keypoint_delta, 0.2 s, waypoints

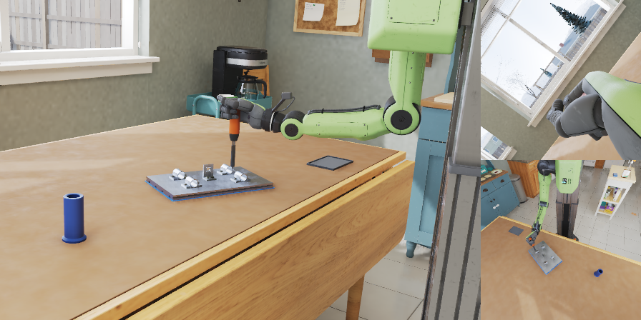R -54 255 1560, -93 -5 -37, -36 -11 93, 0, tips 35 65 102, 20 40 65, 5 39 65, -10 37 59. Base. Camera 466, 1 25 97, 100 -5 0

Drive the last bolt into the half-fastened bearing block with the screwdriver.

R499506500500500501500500501t499500500i502507493m501508494r500507495 B500500500
